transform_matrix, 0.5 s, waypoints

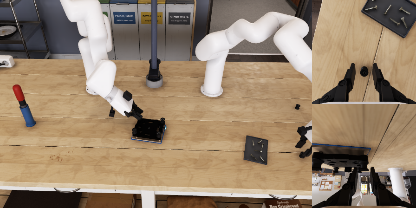R 350 -65 70, 0 71 -71, -100 0 0, 29. L 539 657 59, 10 -38 -92, -97 -26 0, 40. Camera 1351 71 936, -78 -4 -63, -4 100 -1
right matrix: -0.003 -1.000 0.003 0.350 -0.705 0.005 0.709 -0.065 -0.709 0.000 -0.705 0.070; gripper: 0.029
left matrix: 0.237 -0.966 0.100 0.539 -0.889 -0.257 -0.380 0.657 0.393 0.001 -0.920 0.059; gripper: 0.040

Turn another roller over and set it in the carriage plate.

right matrix: -0.005 -1.000 0.003 0.350 -0.706 0.006 0.708 -0.066 -0.708 0.002 -0.706 0.070
left matrix: 0.179 -0.967 0.180 0.535 -0.688 -0.253 -0.680 0.670 0.703 -0.002 -0.711 0.041
